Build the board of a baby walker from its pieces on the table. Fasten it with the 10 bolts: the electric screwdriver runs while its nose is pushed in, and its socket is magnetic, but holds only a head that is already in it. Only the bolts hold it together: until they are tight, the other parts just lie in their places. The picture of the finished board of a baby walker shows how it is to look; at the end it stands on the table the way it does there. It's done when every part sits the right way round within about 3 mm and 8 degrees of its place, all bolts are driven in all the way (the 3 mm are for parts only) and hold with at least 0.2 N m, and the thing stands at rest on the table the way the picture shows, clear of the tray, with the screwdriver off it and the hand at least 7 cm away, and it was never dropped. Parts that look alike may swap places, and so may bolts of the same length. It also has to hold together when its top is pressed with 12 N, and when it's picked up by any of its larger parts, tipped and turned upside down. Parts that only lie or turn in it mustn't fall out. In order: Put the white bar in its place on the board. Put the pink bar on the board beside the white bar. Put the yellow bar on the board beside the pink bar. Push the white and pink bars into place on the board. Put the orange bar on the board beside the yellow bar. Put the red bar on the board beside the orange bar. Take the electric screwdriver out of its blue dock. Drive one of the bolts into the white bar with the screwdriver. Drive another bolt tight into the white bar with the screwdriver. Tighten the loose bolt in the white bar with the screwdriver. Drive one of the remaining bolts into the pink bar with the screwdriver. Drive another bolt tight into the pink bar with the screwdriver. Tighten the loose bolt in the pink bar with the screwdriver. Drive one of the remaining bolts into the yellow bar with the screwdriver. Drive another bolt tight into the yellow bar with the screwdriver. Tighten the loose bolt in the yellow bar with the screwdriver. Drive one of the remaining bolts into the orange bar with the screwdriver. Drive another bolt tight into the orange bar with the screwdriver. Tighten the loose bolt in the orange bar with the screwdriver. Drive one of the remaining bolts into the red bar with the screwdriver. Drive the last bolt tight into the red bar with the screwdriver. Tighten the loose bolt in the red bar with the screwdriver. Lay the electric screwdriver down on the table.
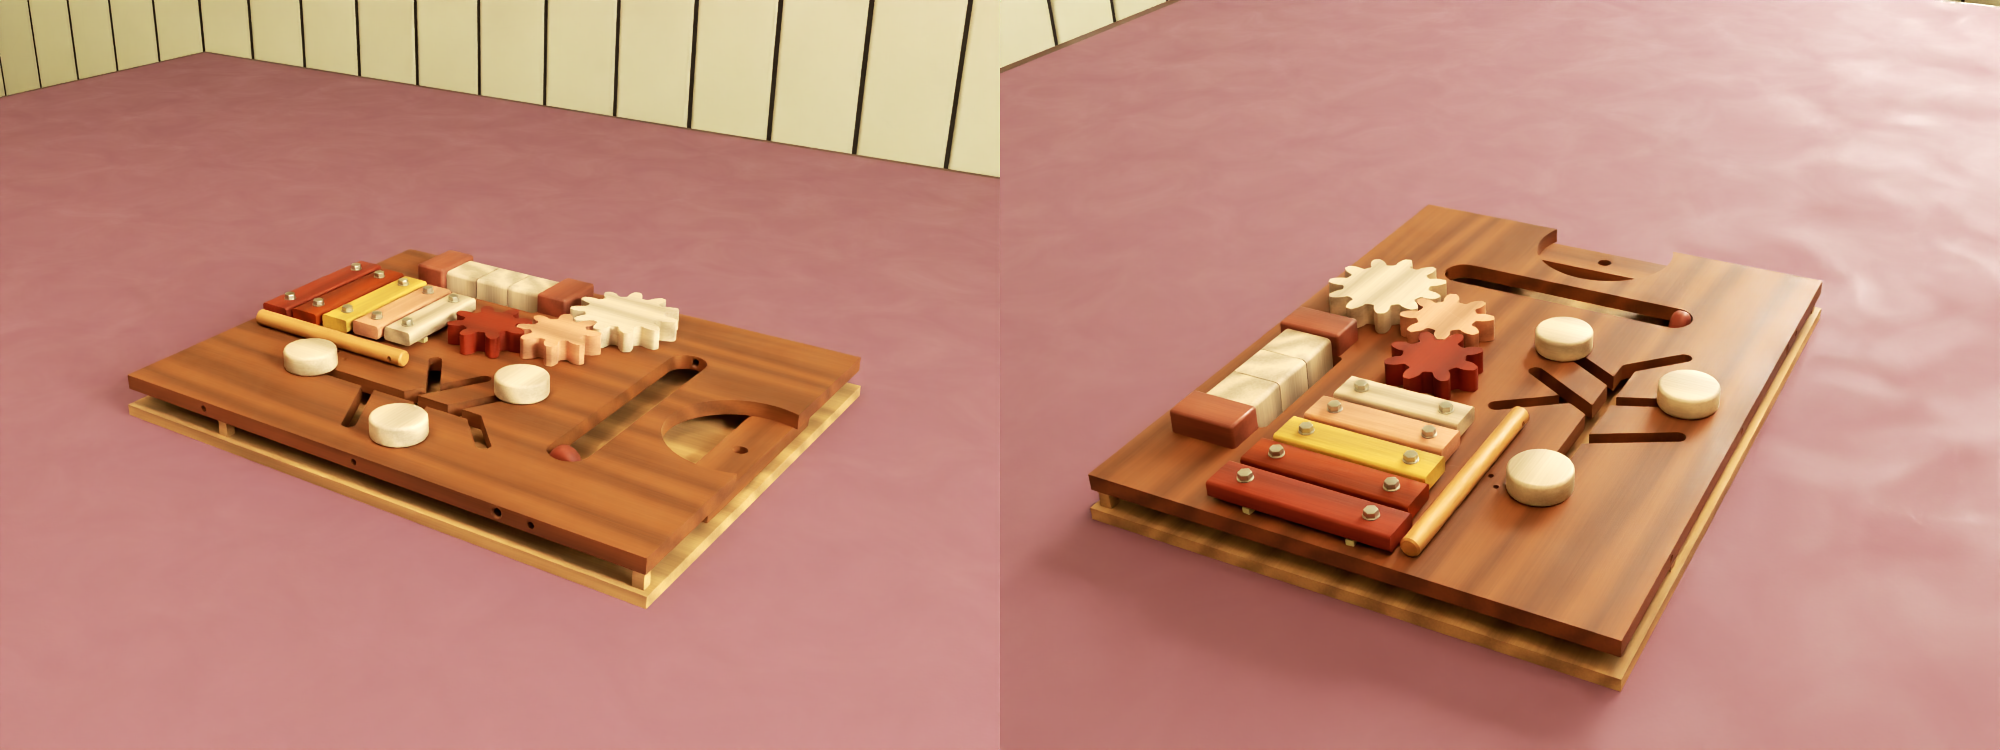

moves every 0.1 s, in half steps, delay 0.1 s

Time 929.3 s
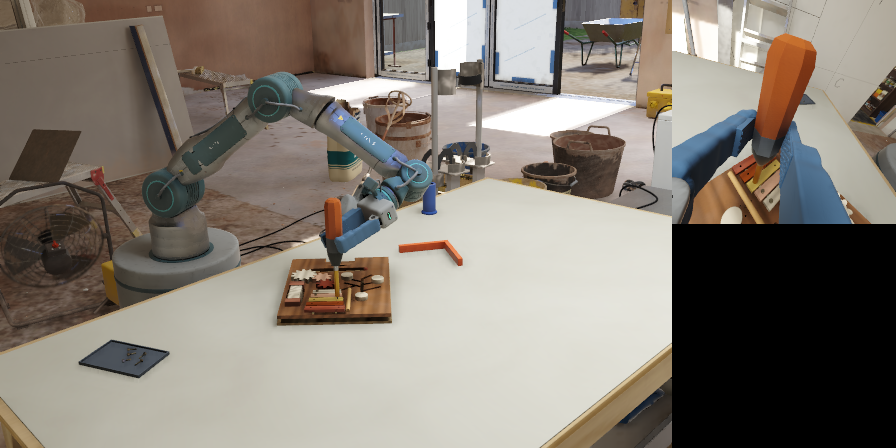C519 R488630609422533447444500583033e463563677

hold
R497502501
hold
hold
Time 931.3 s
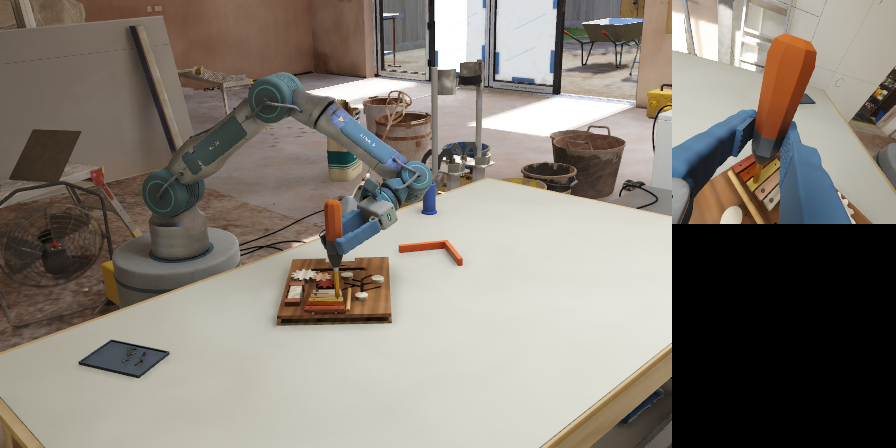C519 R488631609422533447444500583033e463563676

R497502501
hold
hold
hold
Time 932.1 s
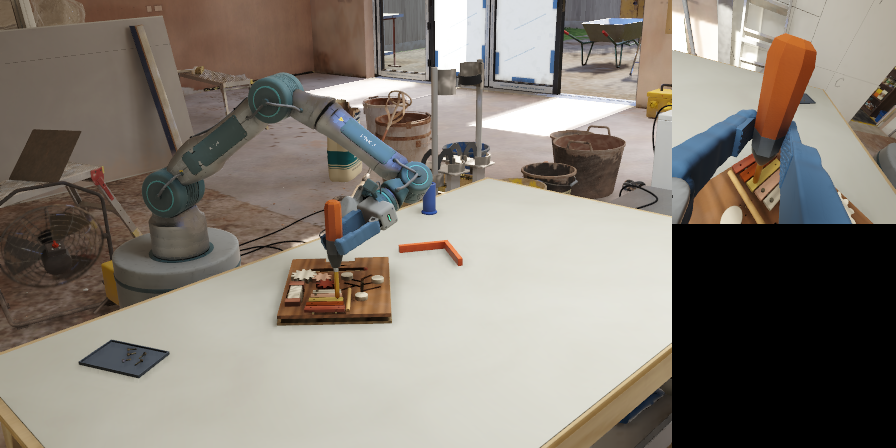C519 R488631609422533447444500583033e463563676

R497494501501498498500
R497494501501496498500
R497492501500494500500
hold
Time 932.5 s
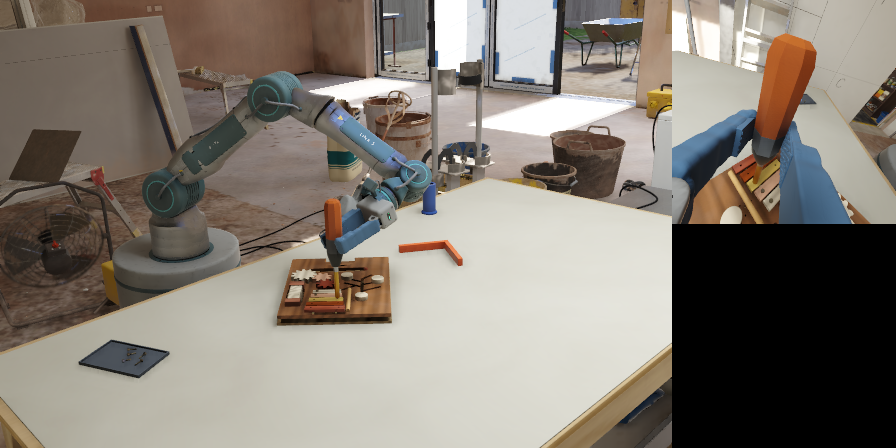C519 R488630609423533445442500581033e462562677

R497490500500498500500
hold
R497492500
R497492500
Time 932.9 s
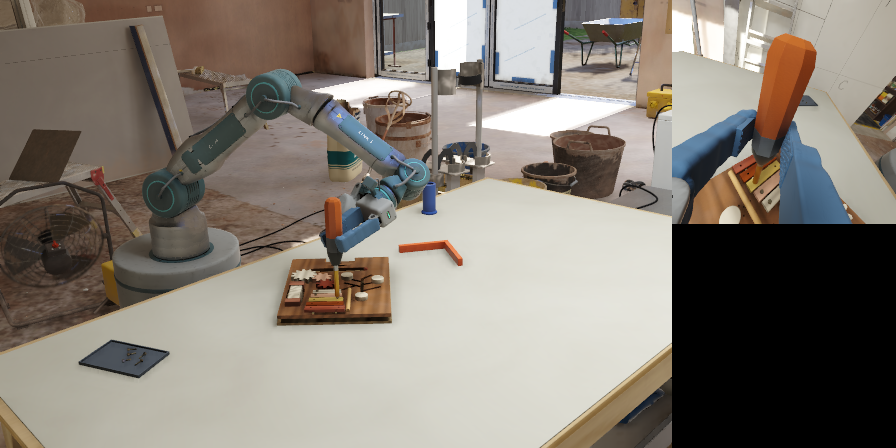C519 R488630609424533444441499580033e462561678

R497490500
hold
hold
hold
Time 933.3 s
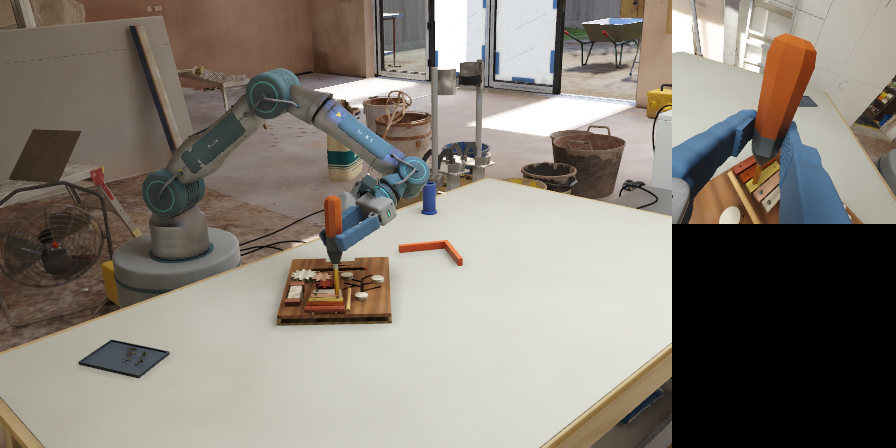C519 R488629609424533444441499580033e461561678

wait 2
R497494500
R497490500
R497488500
R497486500
R497486500
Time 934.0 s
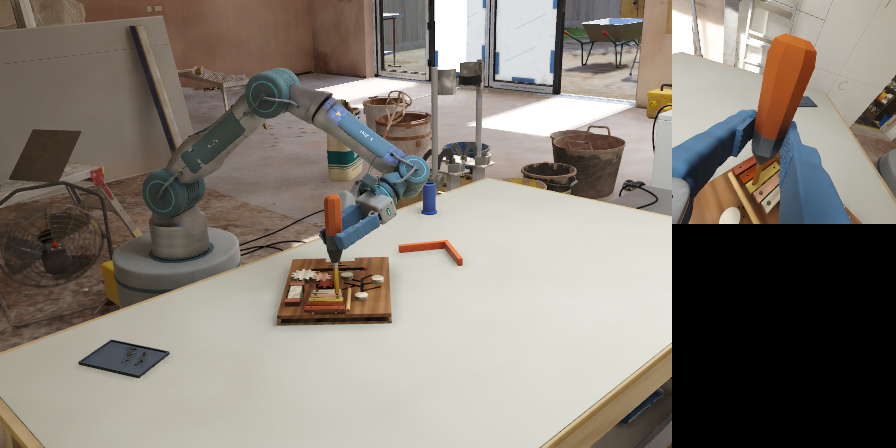C519 R488628609424533444441499581033e461560678

R497486500
R497488500
hold
hold
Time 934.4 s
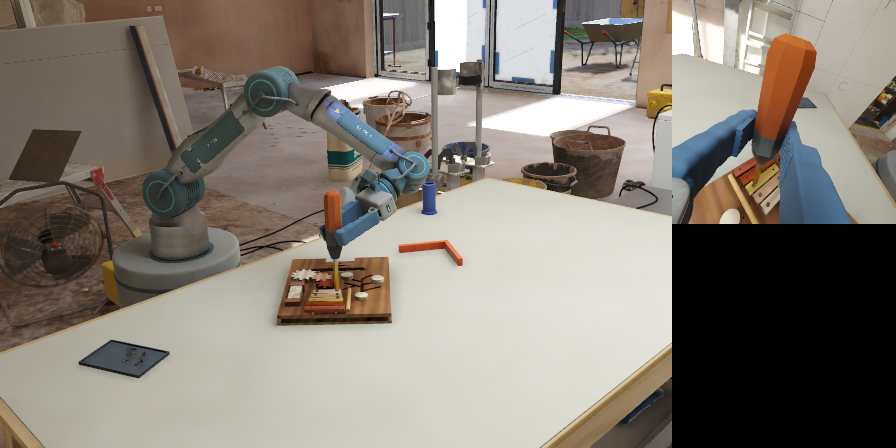C519 R488626609424533444441499580033e460559678

hold
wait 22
R496494499
R486486495498498499500
R471478488500496497500
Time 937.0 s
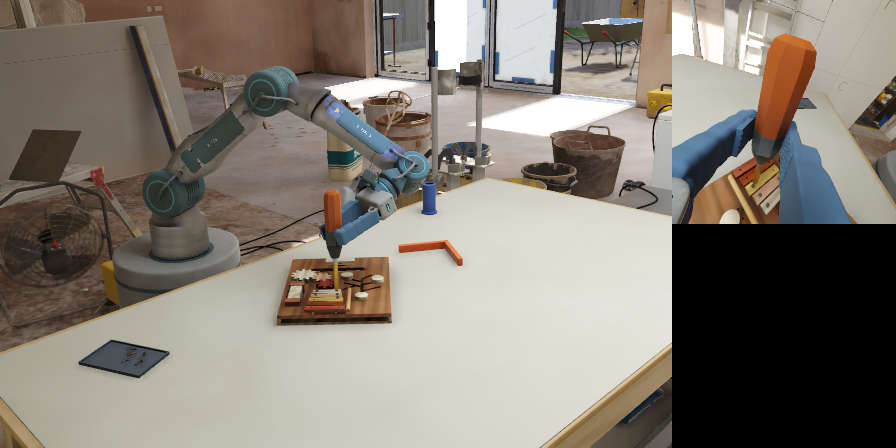C519 R488625608424533444440499580033e460558678

R445480476501492498500
R421488465501490498500
R407494459500488500500
R401494459501488498500
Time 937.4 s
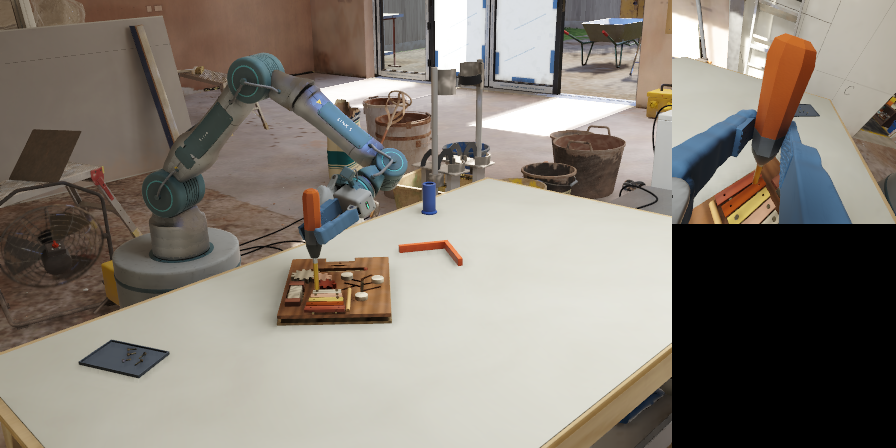C519 R475623603428534440436500577033e452551678

R401496459501488498500
R399496456500488497500
R400498454500488500500
R400496456500488500500
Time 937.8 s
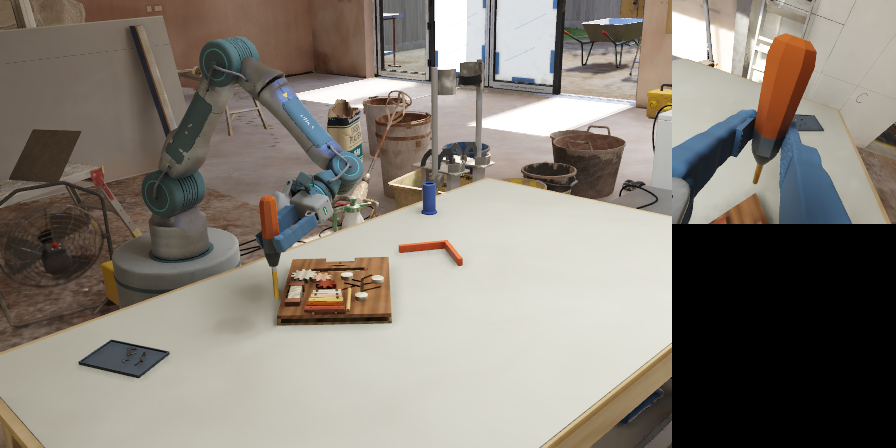C519 R451623592435534432428499569033e434539677

R401496456500488500500
R402494457500488497500
R403496455502488499500
R403496456502488499500
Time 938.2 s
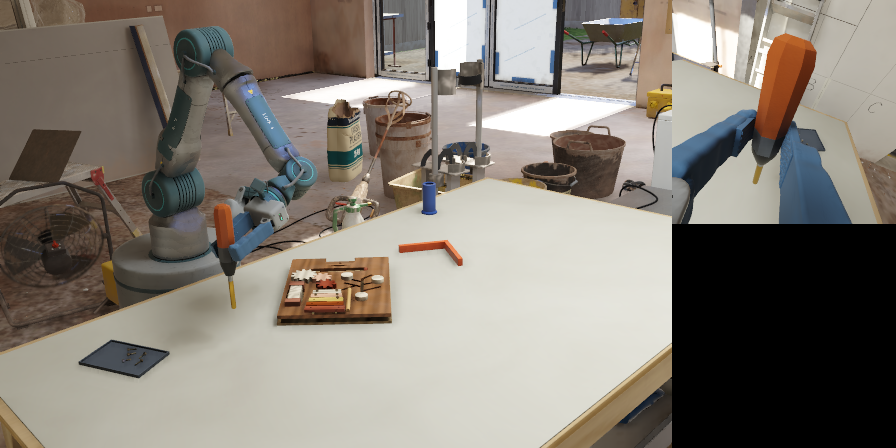C519 R430623582441535427422499562033e420533677

R402496457499488498500
R400496457499488498500
R401498455500488500500
R402498456500488500500
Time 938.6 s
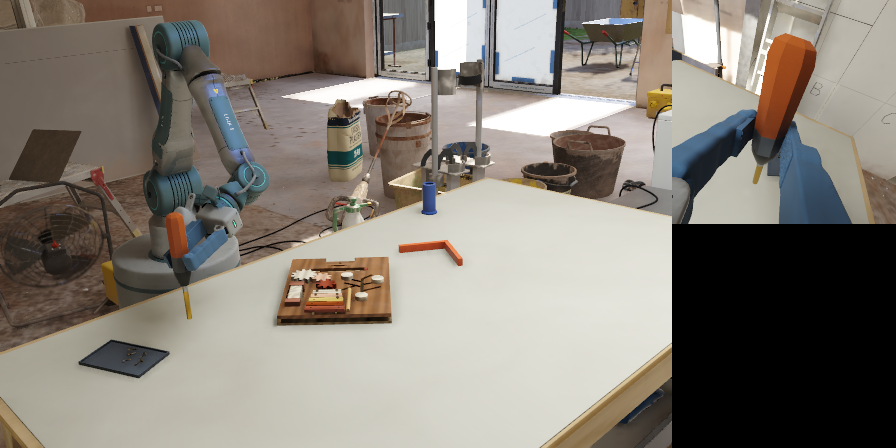C519 R409623572449536422416500555033e408530677

R403502458499488498500
R405508460499488498500
R415524462500488500500
R429538467500488500500
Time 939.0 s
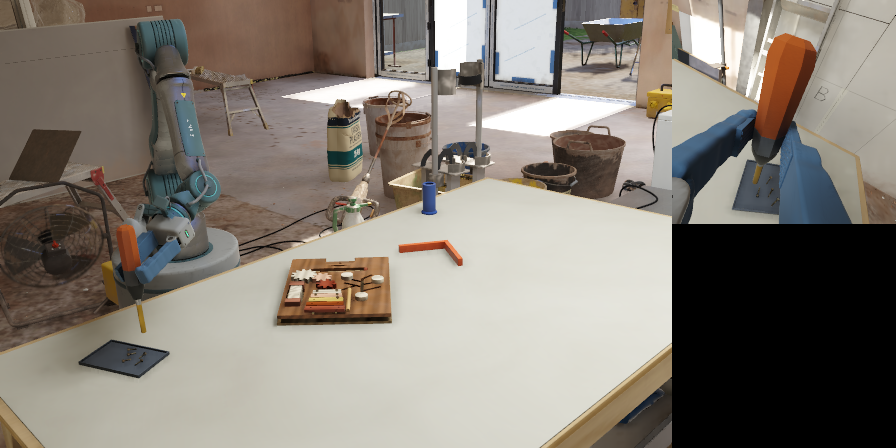C519 R389626563456536418412500547033e400530674

R453544480500492500500
R478540491500496500500
R495522498
hold
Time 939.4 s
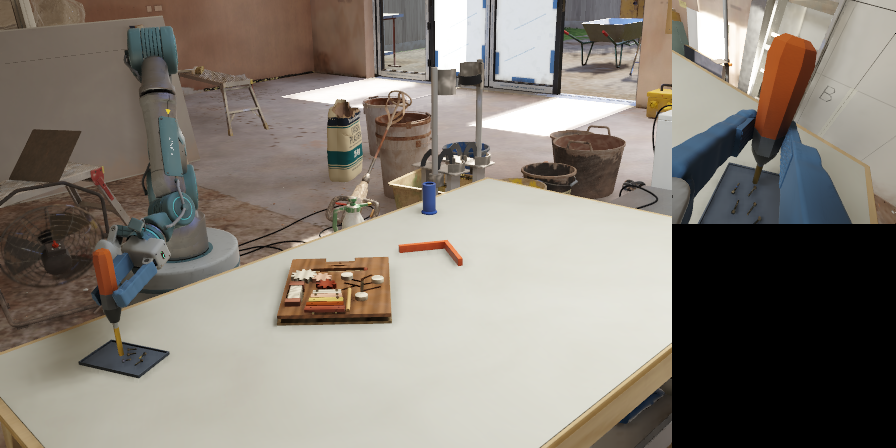C519 R383635559460536416410499543033e398532667

R502494504499498498500
hold
R499496503
hold
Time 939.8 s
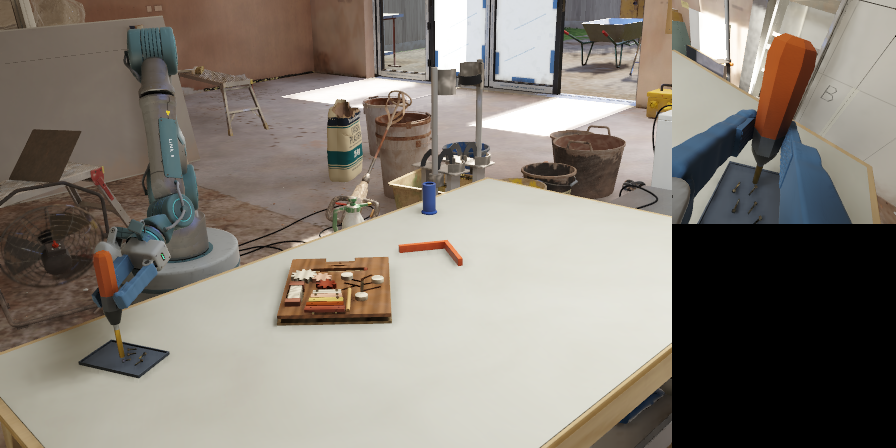C519 R383635559461537416409500542033e398533666

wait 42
R500496504
R499498507
R500500509
R498500510
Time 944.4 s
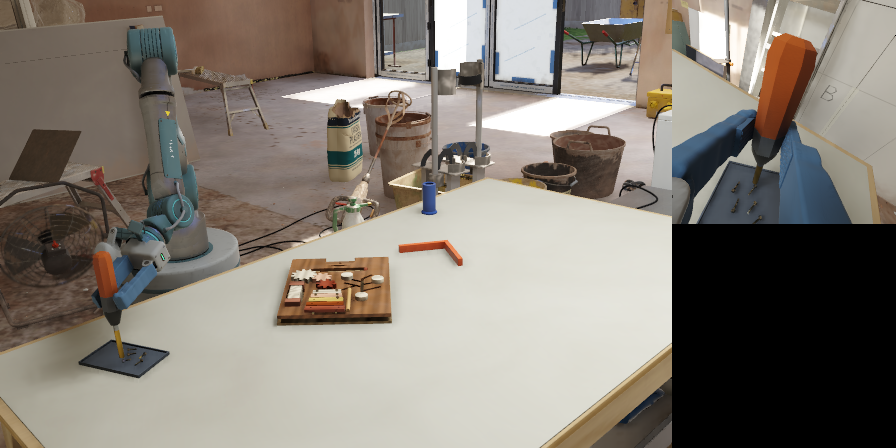C519 R383636560461537416409500542033e398533666

R499502507
R500502504
R500502504
R500500504
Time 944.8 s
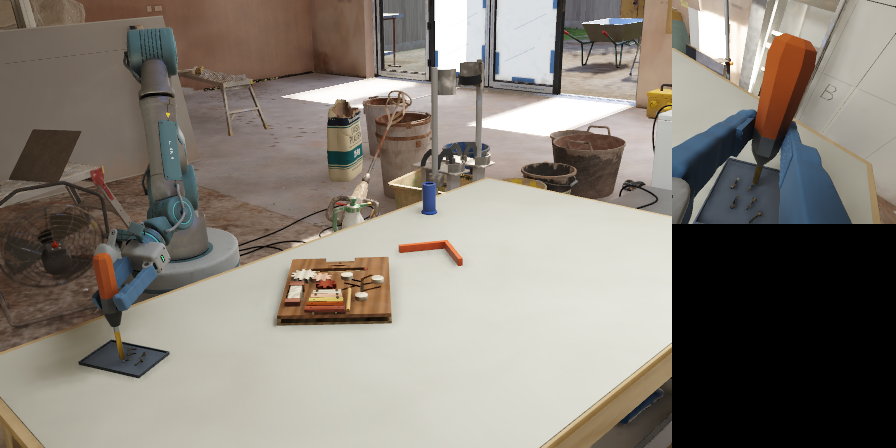C519 R382637561461537416409500542033e398533665

hold
R501498502
R501498502
R501498502
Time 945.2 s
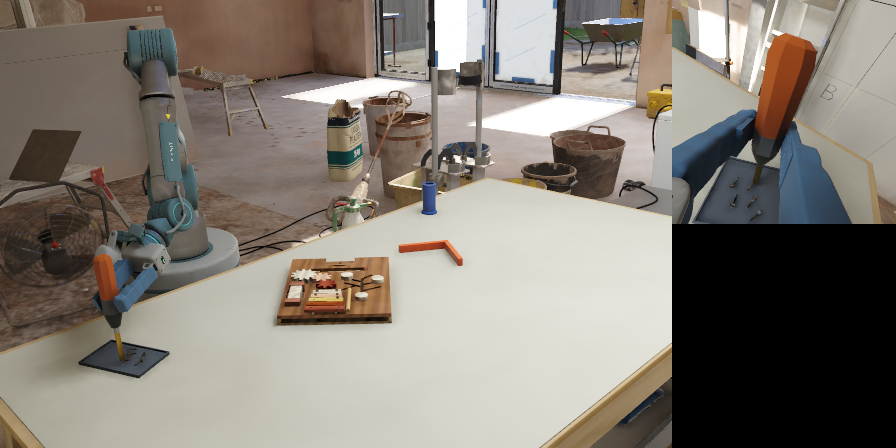C519 R382638561461537416409500542033e398533665

R502498504
R502500504
hold
R501496502
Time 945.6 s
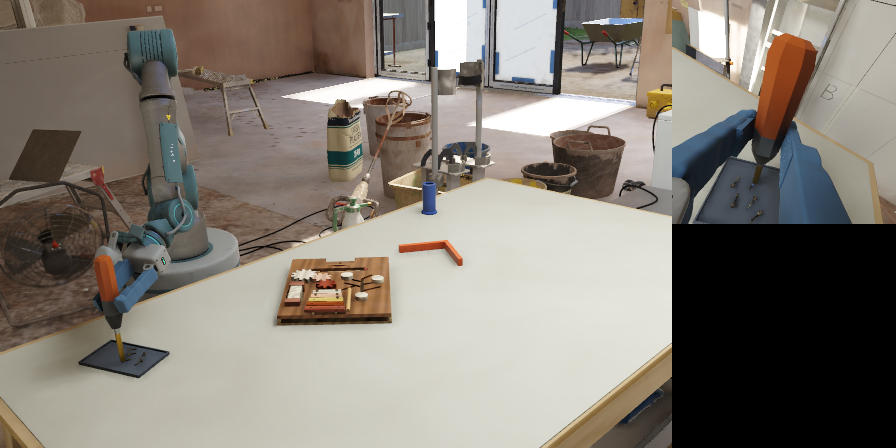C519 R383638561461536416409500542033e398534664

hold
hold
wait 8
R499498503498508501500
R498498501498518501500
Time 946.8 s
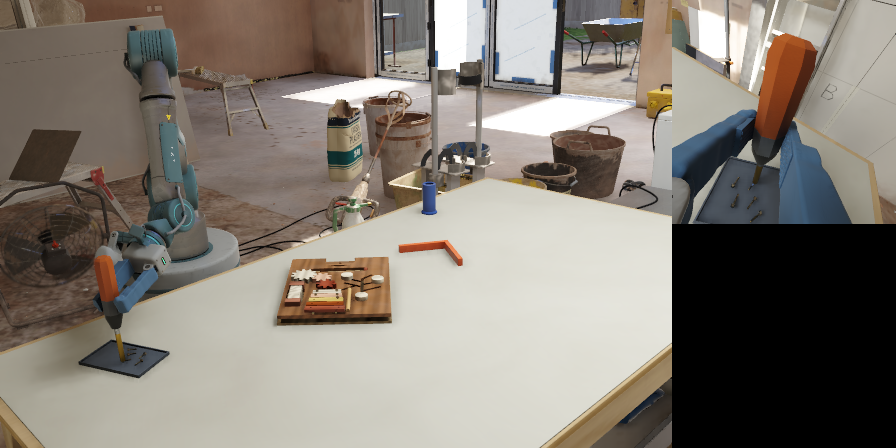C519 R382638561460536416410500543033e398534664

R497496499500526500500
R497496499500532500500
R500498500498536501500
R502496499497536500500
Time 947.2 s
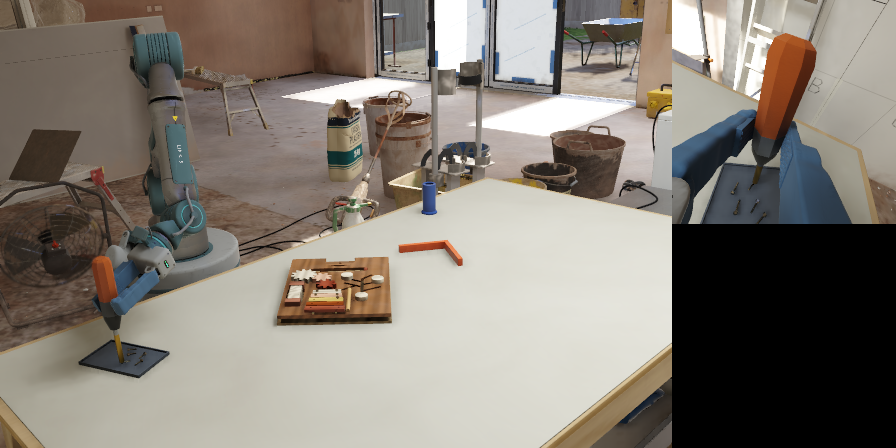C519 R382638560446537424418500558033e402536661

R500496500499536498500
R501496501500536500500
R504496501499536501500
R504496501499536502500
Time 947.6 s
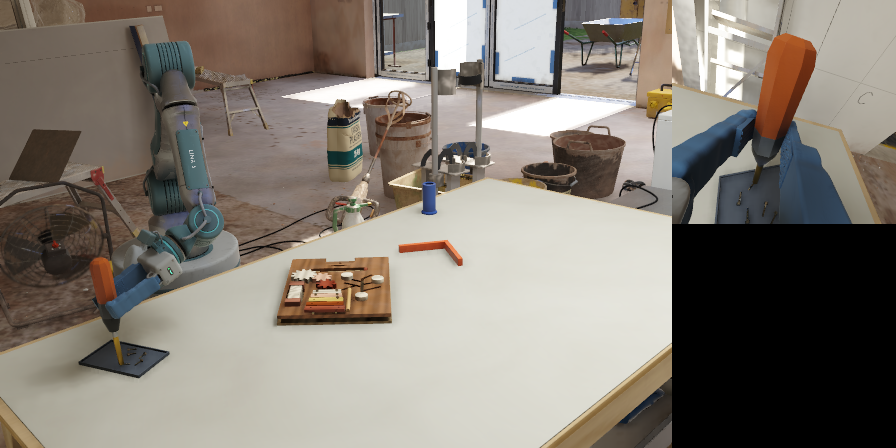C519 R382638560426537444440500580033e410542653

R504498501500534500500
R506496501498534499500
R508496502497536501500
R510496502499536502500
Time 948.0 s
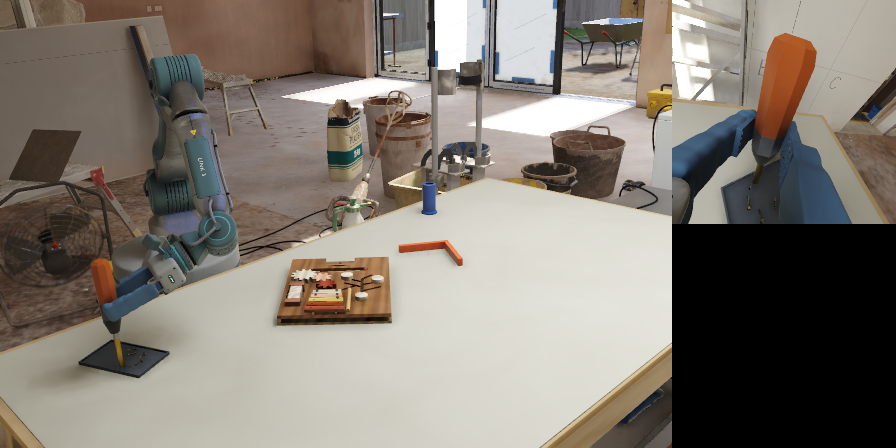C519 R383638560415537463460500591033e413547647

R510496502500534500500
R510496503498534499500
R510496502498536502500
R512496502500536502500
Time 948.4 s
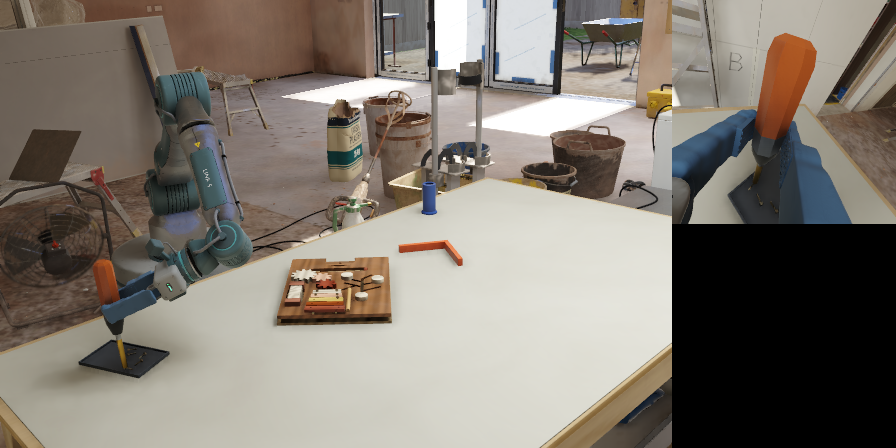C519 R386638560408537490489500599033e418559637

R512496501500534500500
R514496502498532500500
R516496501498526500500
R516496498500516502500
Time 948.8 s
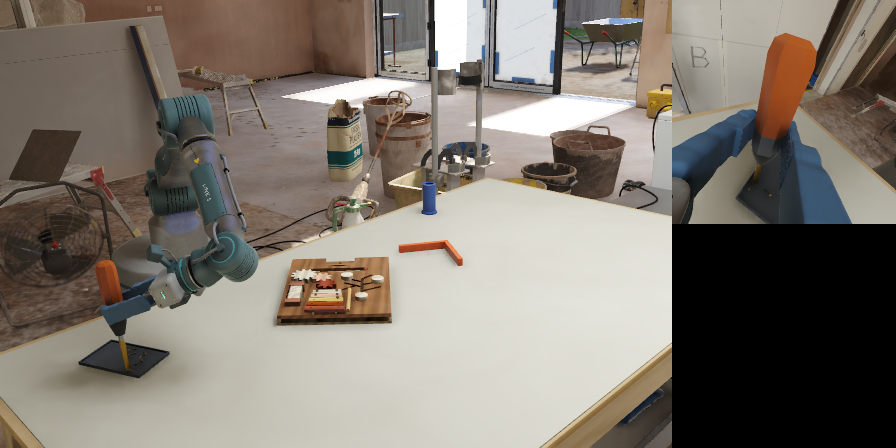C519 R389638560408537513514500599033e419569629

R512496498
hold
hold
hold
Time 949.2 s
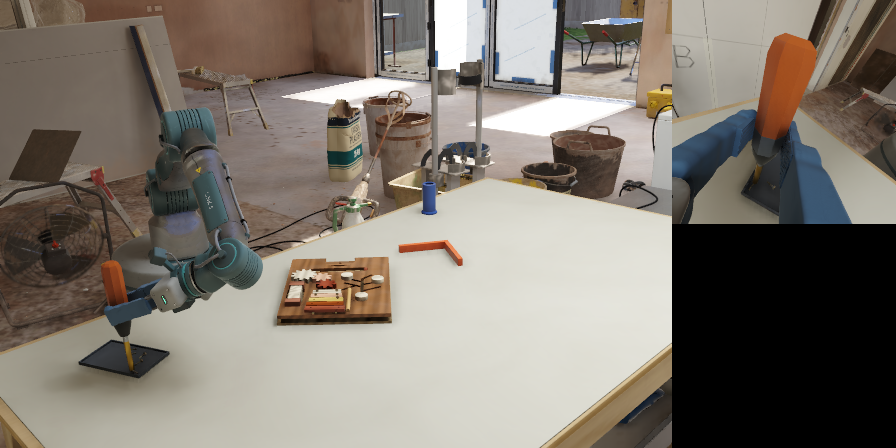C519 R391638559409536518519499598033e420571627

hold
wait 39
R500498502
R500496500
R500496498
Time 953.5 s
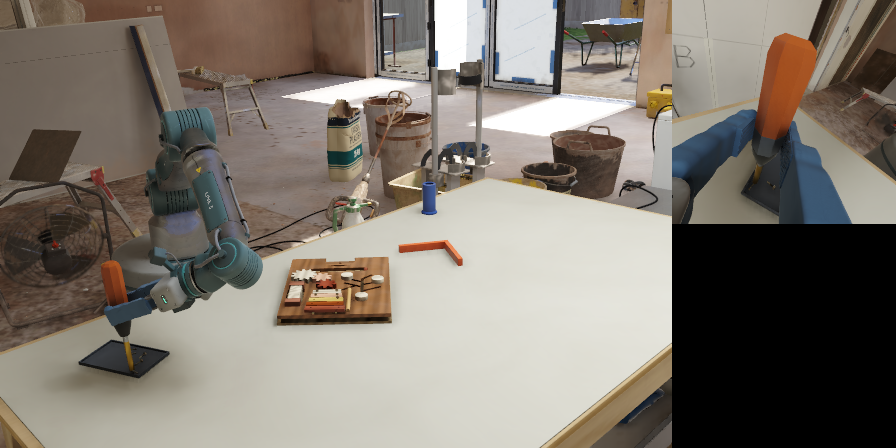C519 R391638559409536517518499598033e420571627

R499498496
R499498496
R500496498
R500496500
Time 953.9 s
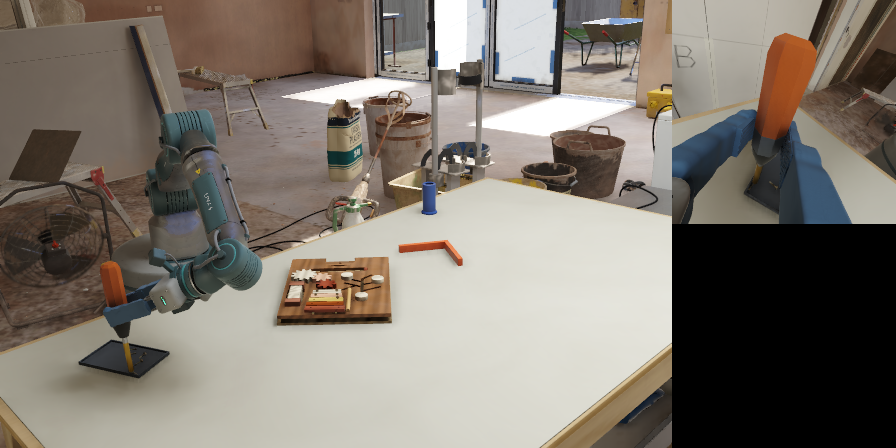C519 R391638558409537518518499598033e420573627

R500498500
hold
R500496502
hold
hold
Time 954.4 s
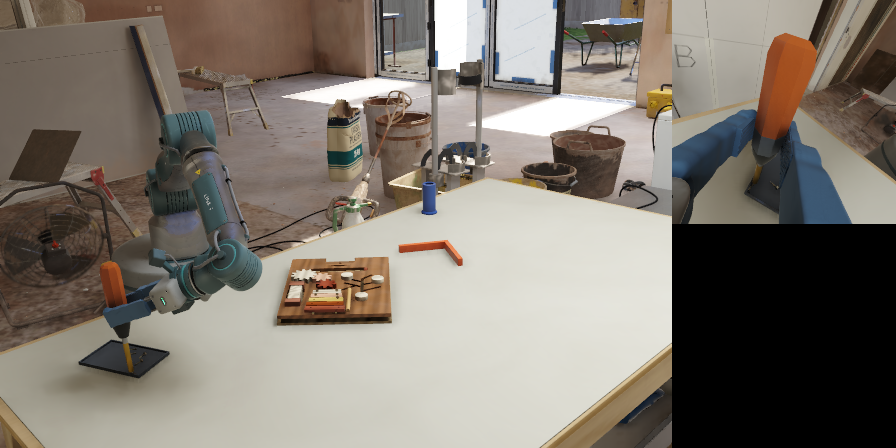C519 R391638558409536518518499598033e420573626

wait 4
R500494502
R500492502
R497486505495502497500
R491482508495504493500
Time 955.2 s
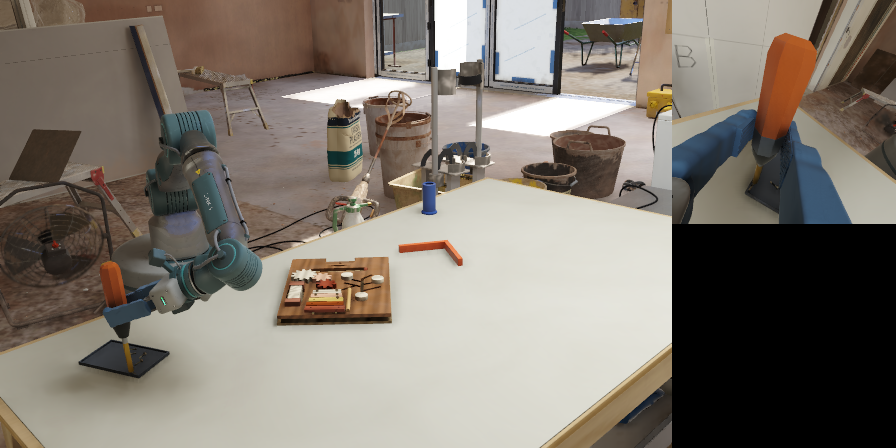C519 R391637557409537517518499598033e420572627

R482486514493508483500
R475494517489512474500
R470500521485514469500
R469504523484514469500
